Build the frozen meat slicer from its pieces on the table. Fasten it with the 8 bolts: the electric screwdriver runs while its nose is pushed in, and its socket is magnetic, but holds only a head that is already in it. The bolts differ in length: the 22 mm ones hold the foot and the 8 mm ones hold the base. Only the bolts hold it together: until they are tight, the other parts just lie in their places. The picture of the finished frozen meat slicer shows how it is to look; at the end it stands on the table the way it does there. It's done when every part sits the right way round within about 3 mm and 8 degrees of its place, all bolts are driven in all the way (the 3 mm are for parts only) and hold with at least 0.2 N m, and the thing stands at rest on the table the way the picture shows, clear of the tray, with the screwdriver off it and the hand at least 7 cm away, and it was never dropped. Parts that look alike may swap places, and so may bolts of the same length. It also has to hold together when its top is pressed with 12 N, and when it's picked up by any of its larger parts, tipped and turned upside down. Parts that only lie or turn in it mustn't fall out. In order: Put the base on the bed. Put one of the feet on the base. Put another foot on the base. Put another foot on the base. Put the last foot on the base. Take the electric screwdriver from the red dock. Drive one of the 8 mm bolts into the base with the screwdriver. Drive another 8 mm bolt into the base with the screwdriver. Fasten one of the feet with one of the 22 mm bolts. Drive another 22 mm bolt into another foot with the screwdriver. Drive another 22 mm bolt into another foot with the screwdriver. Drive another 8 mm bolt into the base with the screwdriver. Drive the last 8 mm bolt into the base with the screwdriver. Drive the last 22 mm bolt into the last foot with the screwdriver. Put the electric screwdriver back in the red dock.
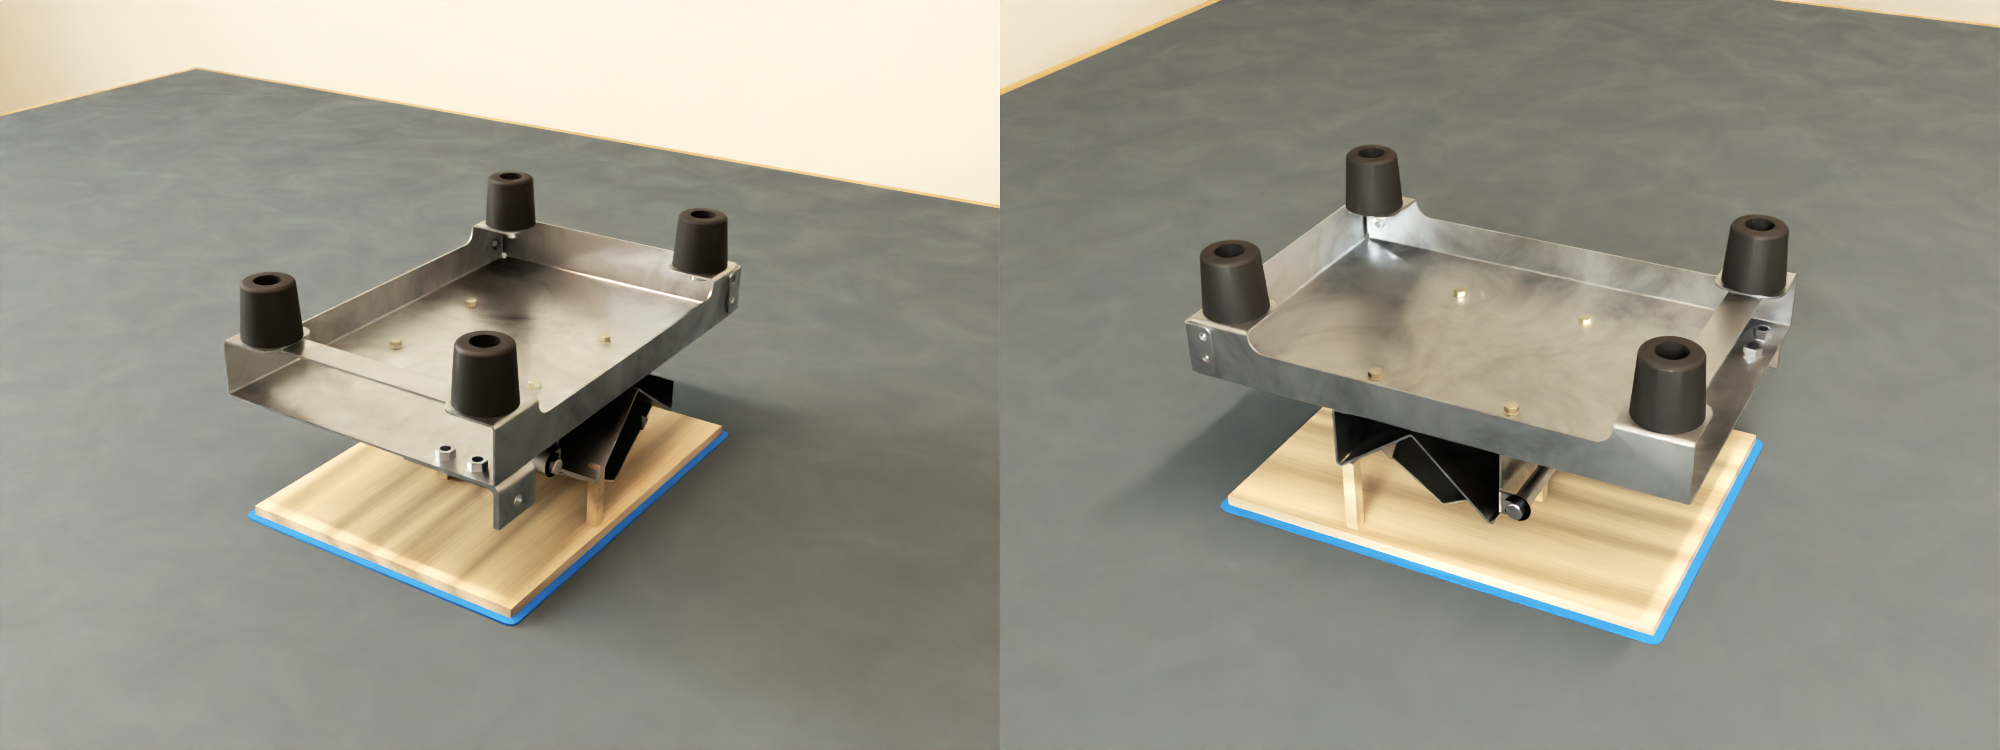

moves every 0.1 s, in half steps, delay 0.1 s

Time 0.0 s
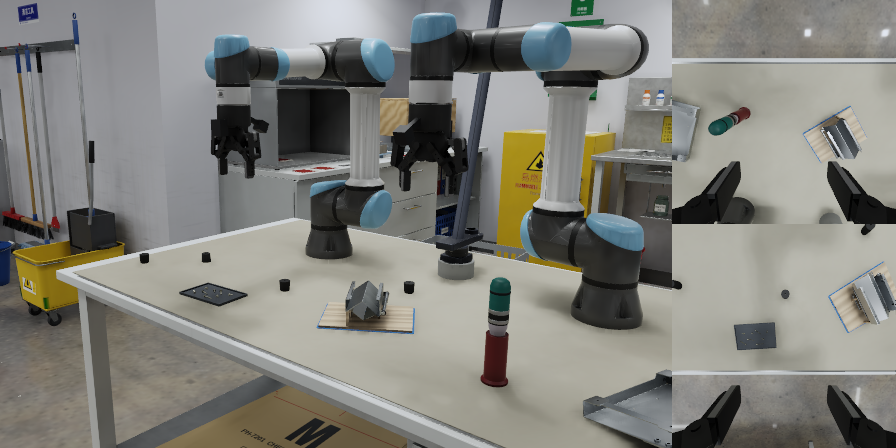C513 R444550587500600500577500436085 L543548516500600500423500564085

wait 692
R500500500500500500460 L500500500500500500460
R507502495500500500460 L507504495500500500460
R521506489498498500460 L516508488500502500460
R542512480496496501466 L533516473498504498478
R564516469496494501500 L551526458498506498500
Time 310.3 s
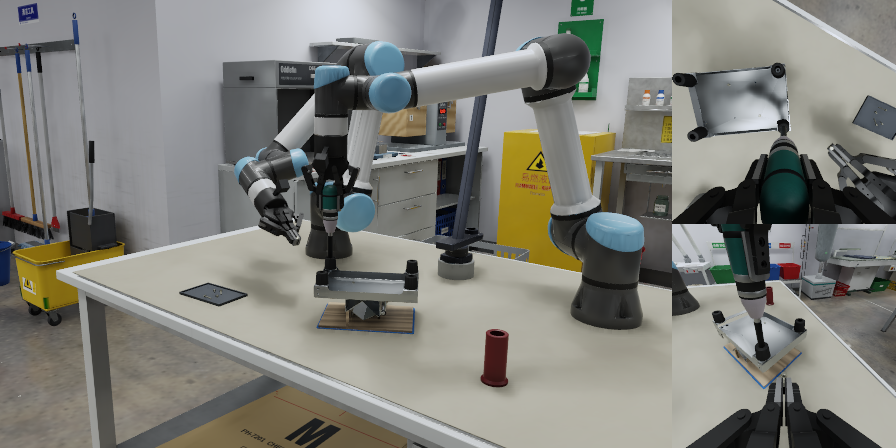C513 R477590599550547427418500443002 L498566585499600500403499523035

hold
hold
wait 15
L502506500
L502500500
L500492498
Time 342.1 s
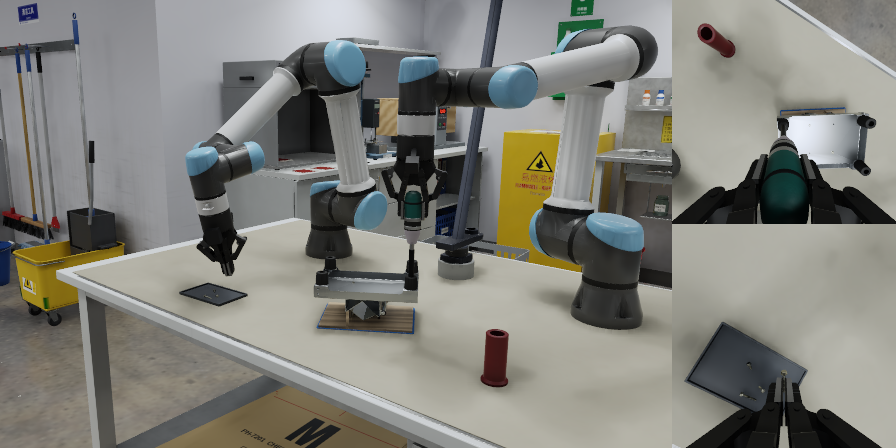C513 R436610603519597518597484484002 L541564549500600500402500518035

R528472496520530483500 L501502504
R530476496520530483500
R531478493520530483500 L502502502
R533480493520528483500 L504502499
R533480493520530485500
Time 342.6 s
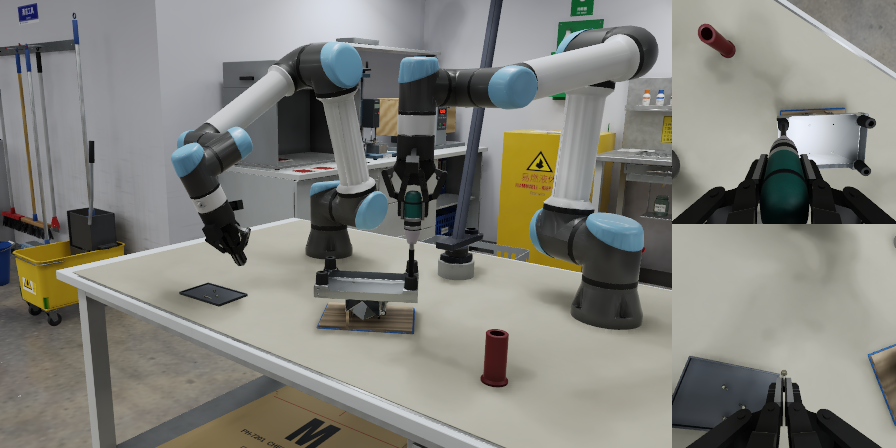C513 R444603602538588527586477455002 L542564549499600500402499518035

R535482493520530485500 L500502500
R537484493518530483500 L498506500
R537486493518530483500 L500510500
R536486495520530483500 L500514500
R535486493520530483500 L500512500
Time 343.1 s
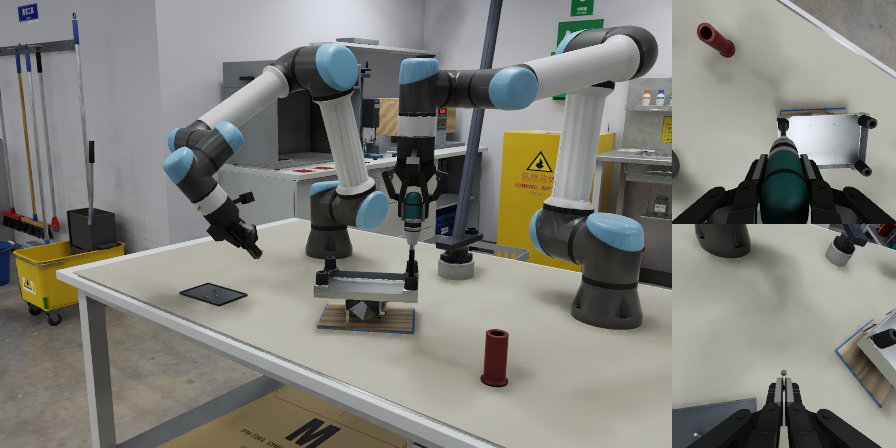C513 R454599600557577529567477429002 L541565549499600500402499518035

R537486491520530483500
R537486491518530485500 L500510502
R535486493518530485500
R537488493518530483500
R537488493520530483500
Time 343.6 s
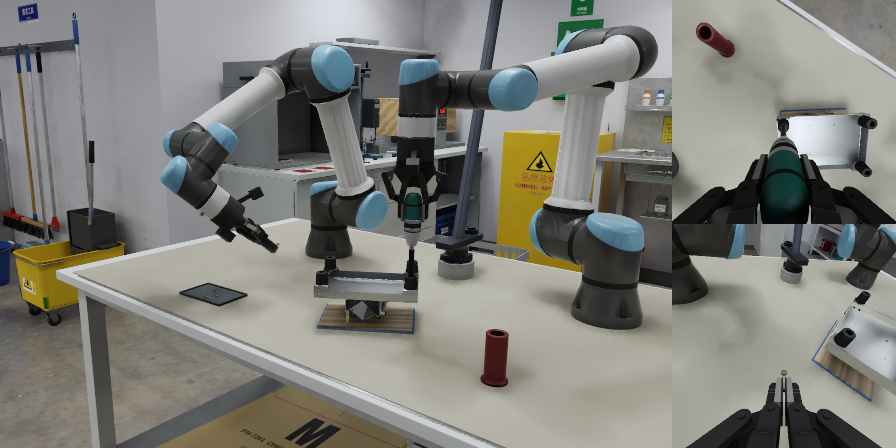C513 R464595598574563523541484410002 L541565549499600500402499518035

R535488493520530485500
R535488493518530485500
R533488493516528486500
R529488494514526488500
R520490495511520490500
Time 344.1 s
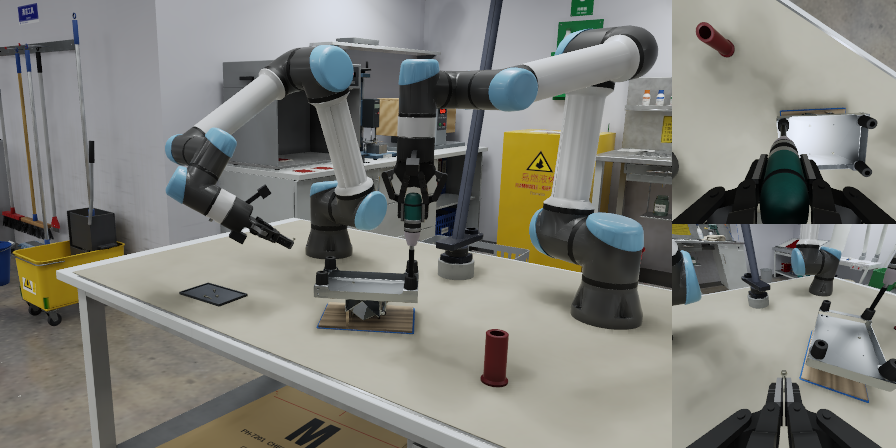C513 R473591596586550512515497401002 L541565549499600500402499518035

R512494496507512493500
R506498497504506497500
hold
R500500500500500500500
hold
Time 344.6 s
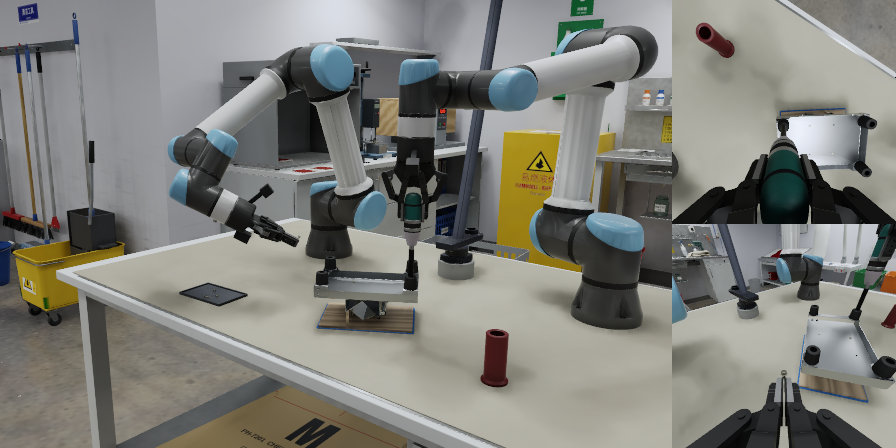C513 R475590596588547508509500400002 L541565549499600500402499518035

hold
hold
hold
hold
hold
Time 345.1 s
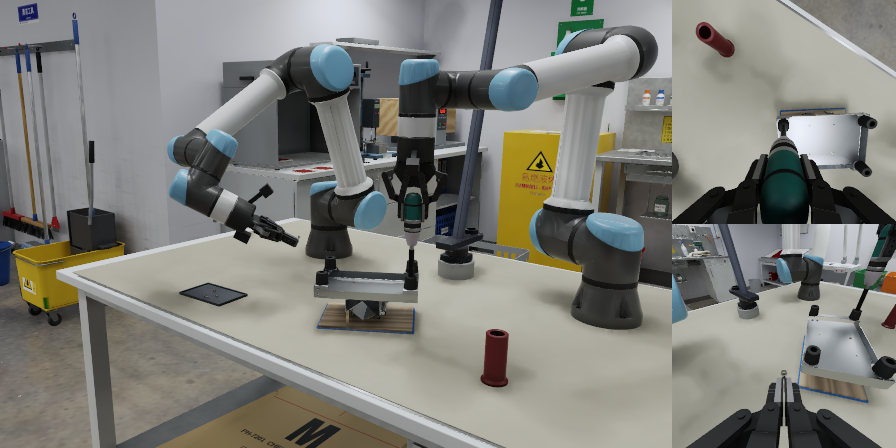C513 R475590596588547508509500400002 L541565549499600500402499518035

hold
hold
hold
hold
hold
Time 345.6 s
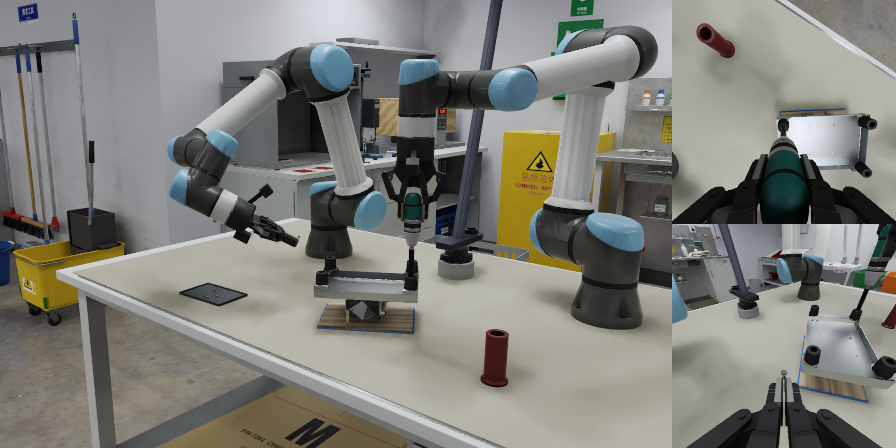C513 R475590596588547508509500400002 L541565549498600500402498518035

hold
hold
hold
hold
hold
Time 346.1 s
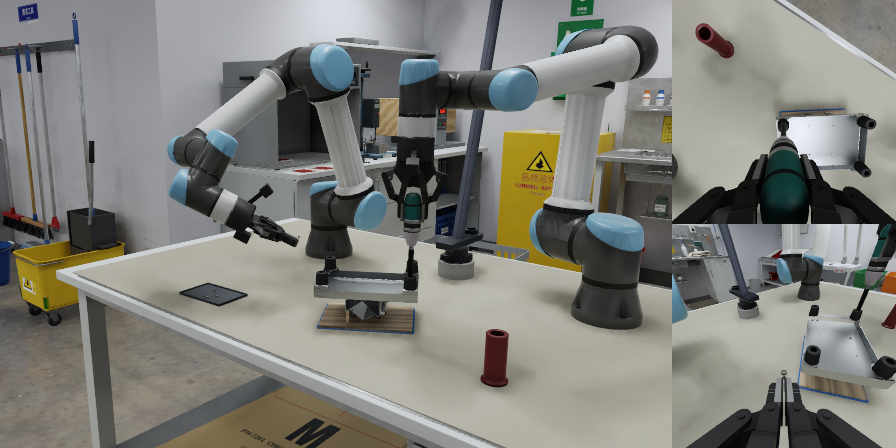C513 R475590596588547508509500400002 L541565549498600500402498518035

hold
hold
hold
hold
hold
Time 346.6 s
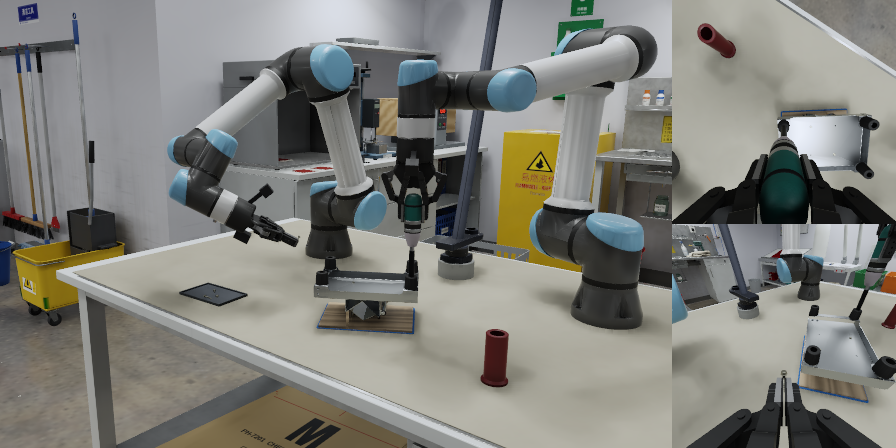C513 R475590596588547508509500400002 L541565549499600500402499518035

hold
hold
hold
L502508500
hold
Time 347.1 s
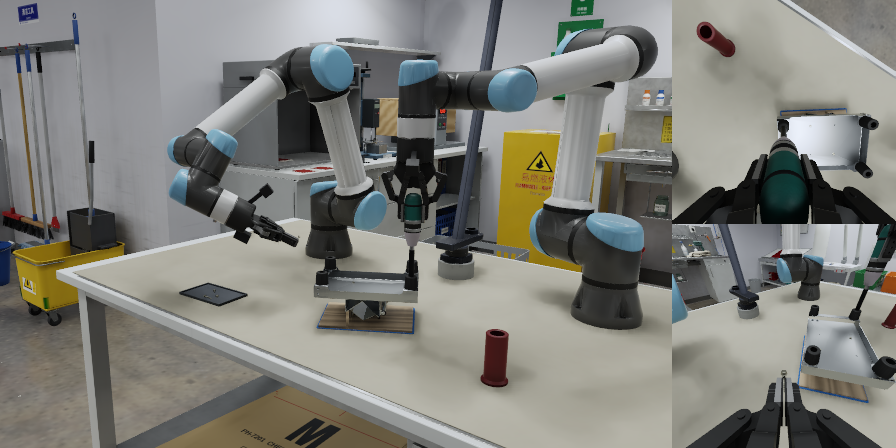C513 R475590596588547508509500400002 L541565549499600500402499518035

hold
hold
L500506502
hold
hold
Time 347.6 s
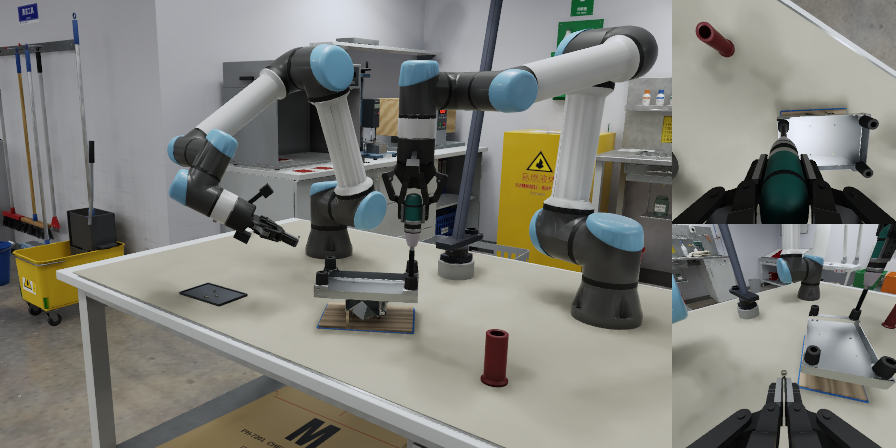C513 R475590596588547508509500400002 L541565549499600500402499518035

hold
L500506500
hold
L500508500
L500510500
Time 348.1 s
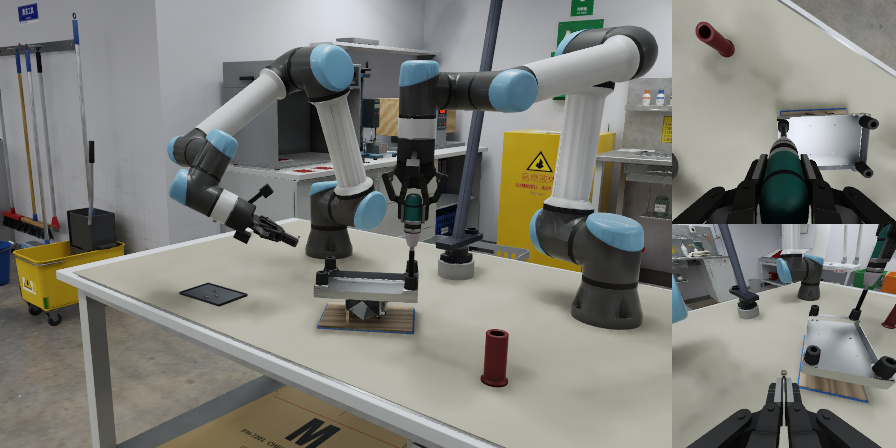C513 R475590596588547508509500400002 L541565549499600500402499518035

hold
hold
hold
L500508500
hold
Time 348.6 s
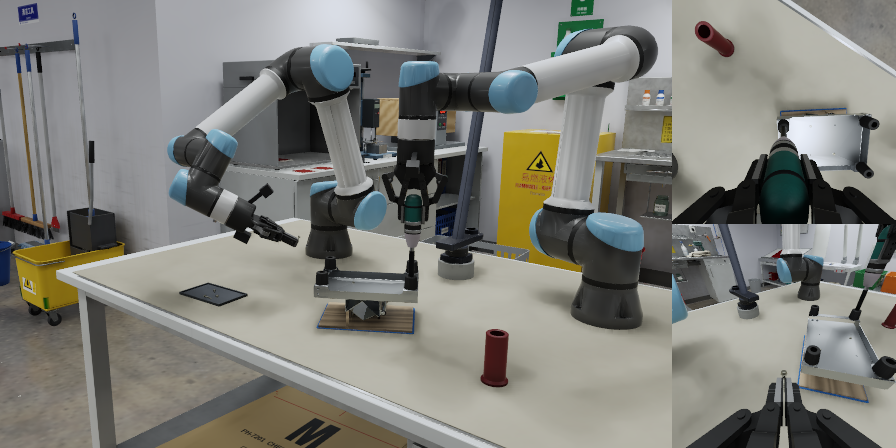C513 R475590596588547508509500400002 L541566549499600500402499518035

hold
hold
L500508500
hold
hold
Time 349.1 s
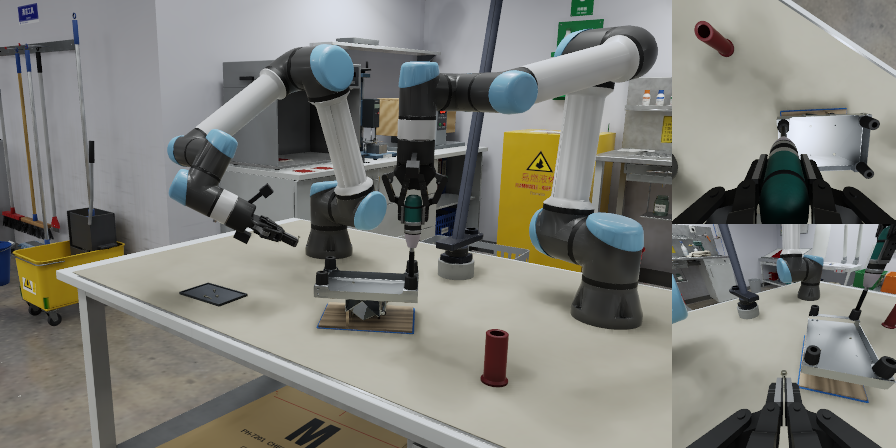C513 R475590596588547508509500400002 L541566549499600500402499518035

L500508500
hold
hold
L500508500
hold
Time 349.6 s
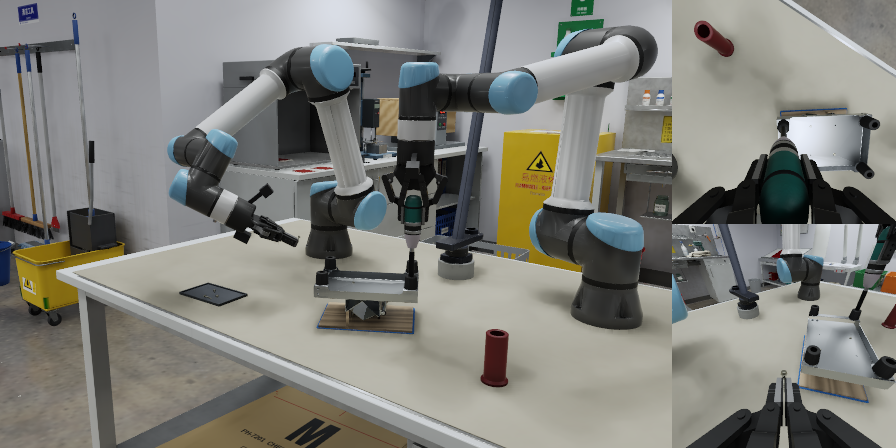C513 R475590596588547508509500400002 L541566549499600500402499518035

hold
hold
L500508500
L500508502
hold
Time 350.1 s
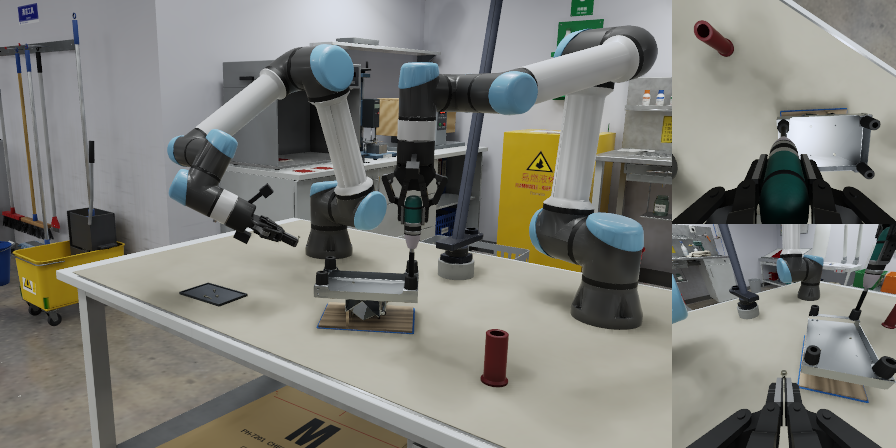C513 R475590596588547508509500400002 L541566549499600500402499518035

hold
hold
L500508500
hold
hold
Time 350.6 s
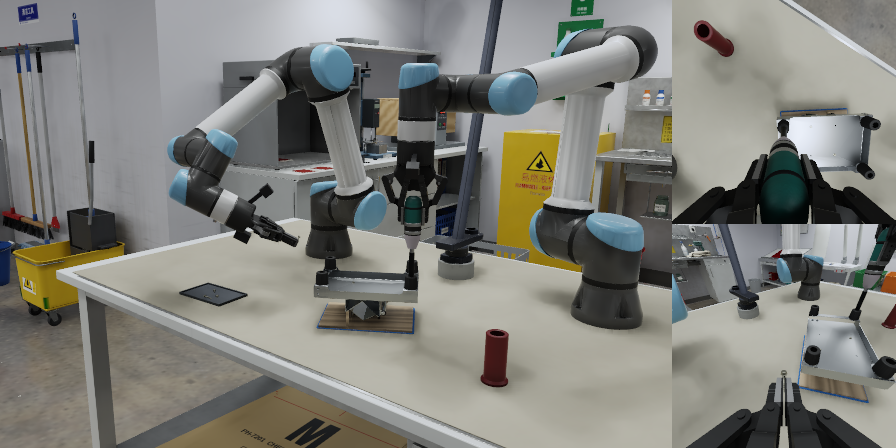C513 R475590596588547508509500400002 L541566549499600500402499518035

hold
hold
hold
hold
hold
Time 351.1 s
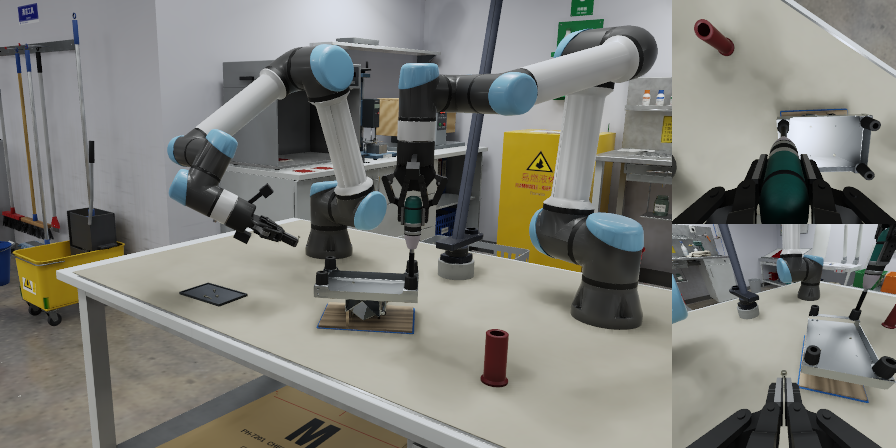C513 R475590596588547508509500400002 L541566549499600500402499517035

hold
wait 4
L498500500
L498490502
L495474505500502502500
L490454512499506506500
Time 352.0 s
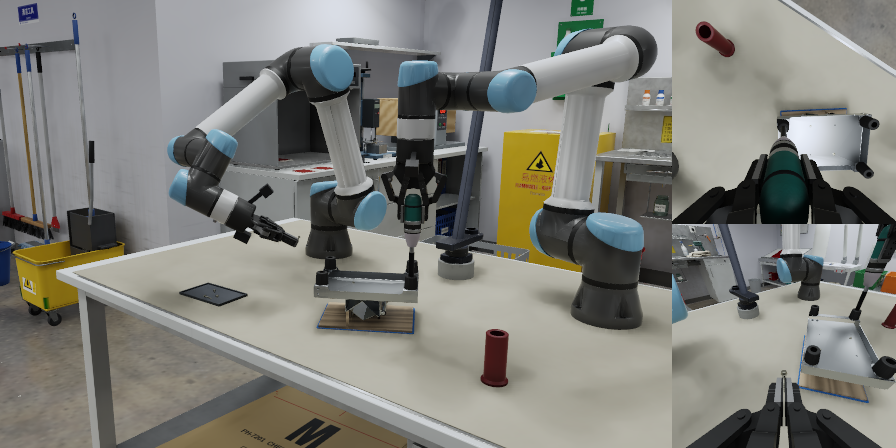C513 R475590596588547508509500400002 L541564549500600499402500518035

L476436528497512510500
L464432542498516514500
L453440553496518513500
L445448564494520515500
L441458571494520515500
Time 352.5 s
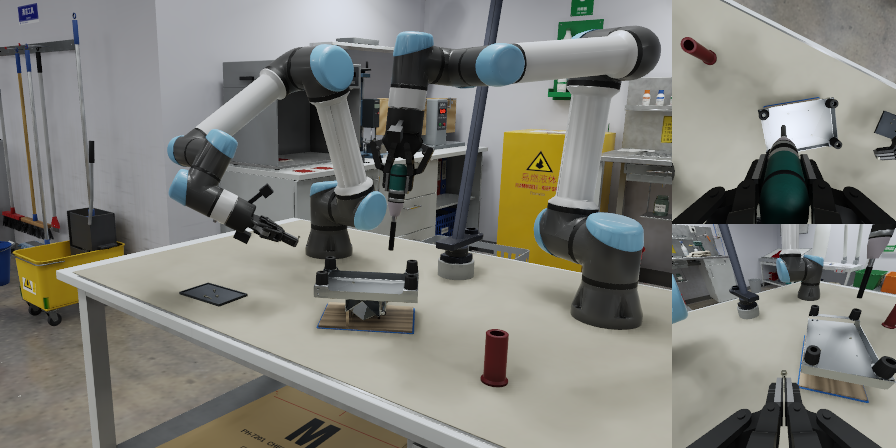C513 R475590596588547508509500400002 L531549561488599496406490533035

L438466574494520517500
L432478576496522517500
L430488577496522517500
L430498577494522517500
L430504575494522517500
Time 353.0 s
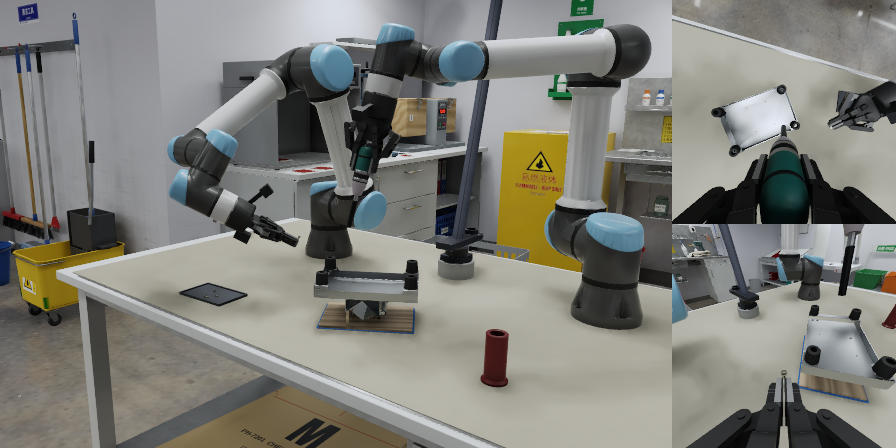C513 R475590596588547508509500400002 L513544582474596494417480551035

L427514569496522517500
L428524559496520517500
L437530543496516515500
L452532529497512510500
L470526516499508508500
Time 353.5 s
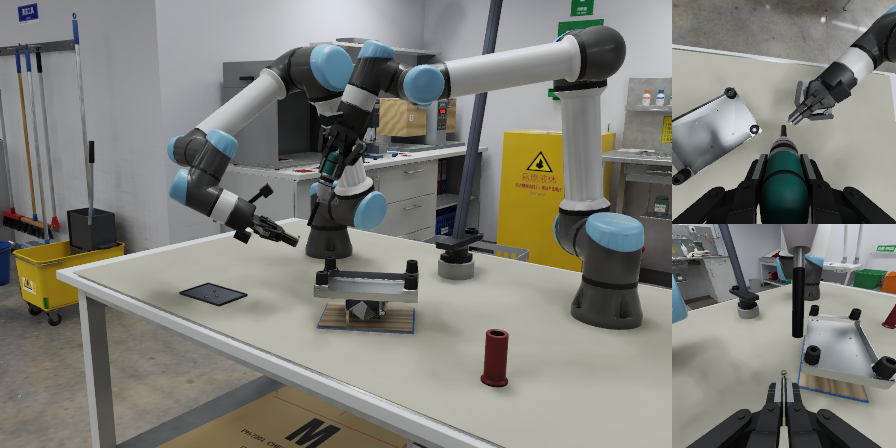C513 R475590596588547508509500400002 L495550596462592496429473565035

L487518506
L496506501
hold
hold
hold
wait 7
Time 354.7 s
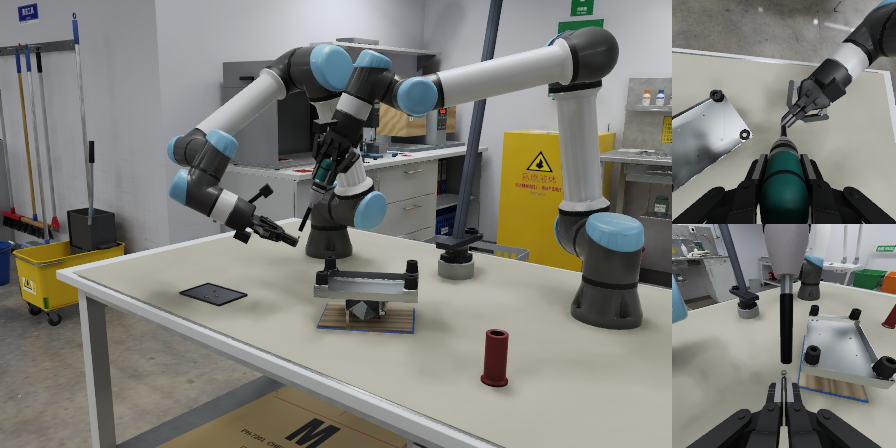C513 R475590596588547508509500400002 L493552597460591496430472566035

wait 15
L500500502
L500506502
L500510502
L500508502
L500506502
L498506502
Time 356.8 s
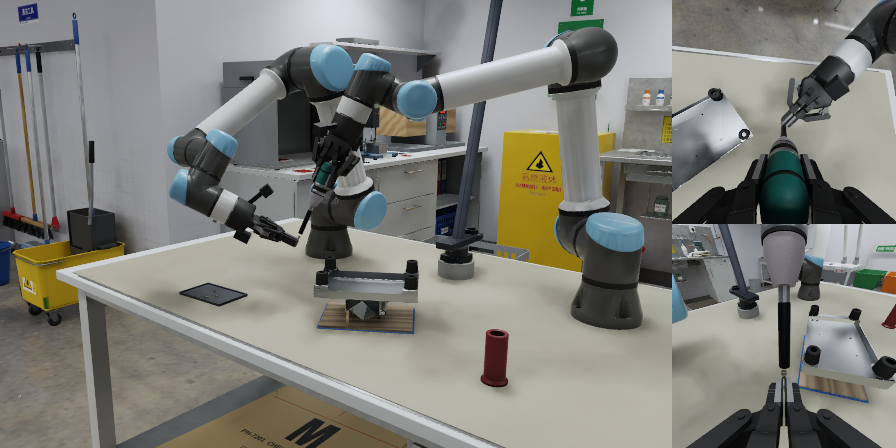C513 R475590596588547508509500400002 L493554597460591496430472566035

L498506500502494500500
L498504500506484501500
L500502500510478503500
L500500498512474502500
R500498500 L500500498514472500500
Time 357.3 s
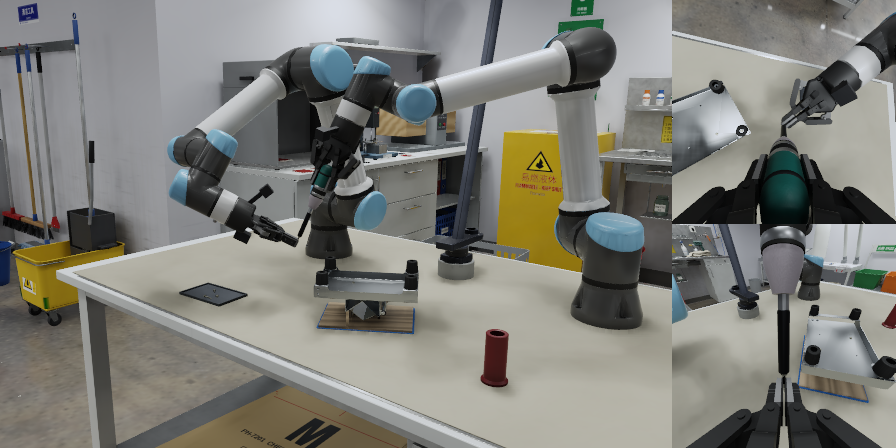C513 R475591596588547508509500400002 L493556597459591496422467553035

L500498500514470500500
L500500500512474500500
L498502502508480501500
L498502502508484501500
L500504500508484501500
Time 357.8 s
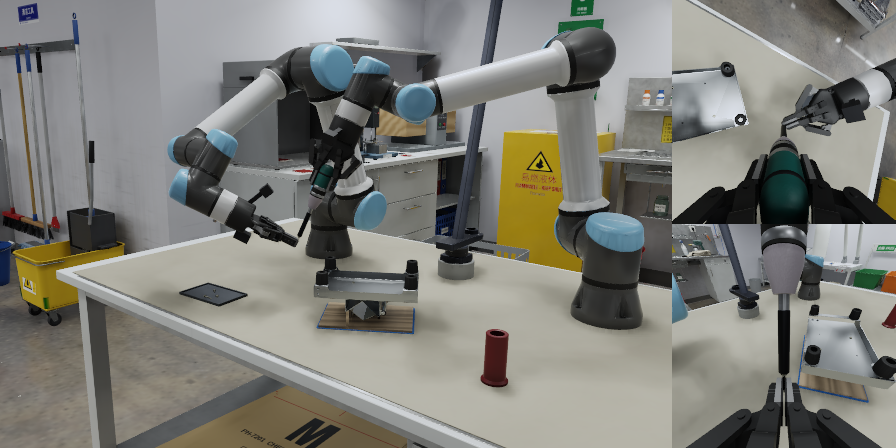C513 R475590596588547508509500400002 L493556597460591496412463530035

L500506498508486501500
L500506498506486501500
L498504498506486499500
L496504499508484499500
L494506499508484501500
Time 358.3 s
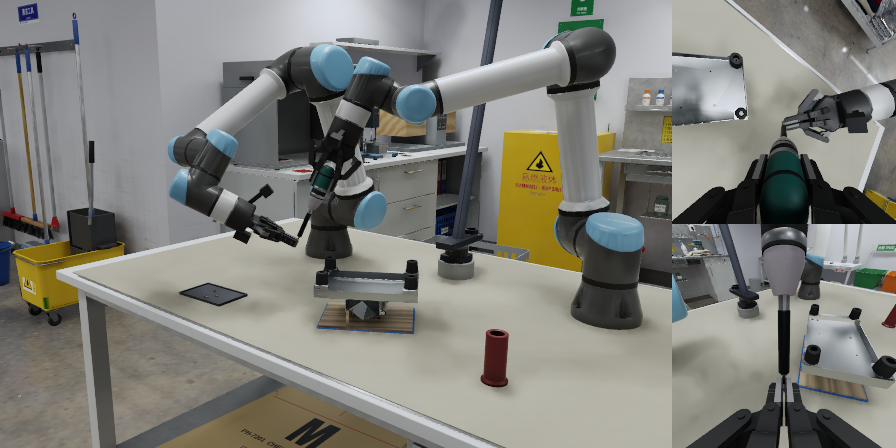C513 R475591596588547508509500400002 L493556597460592497409461515035

L496506501506486501500
L496506503500500500500
L498506502488526500500
L500506500480546499500
L500504498478554499500
